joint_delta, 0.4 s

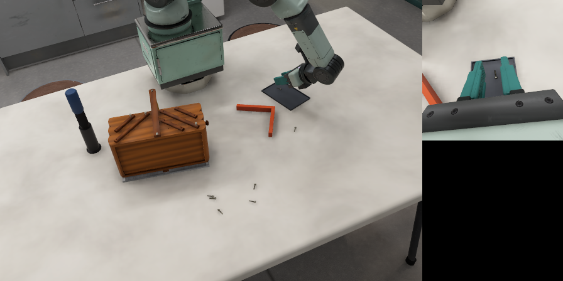R joints -35 74 11 77 9 80 18, 240 280 55, -78 -25 -58, -31 95 1, 28. Camera 1240 -336 920, -67 22 -70, 38 92 -8

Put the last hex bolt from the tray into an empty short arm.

R498517500486501499499500
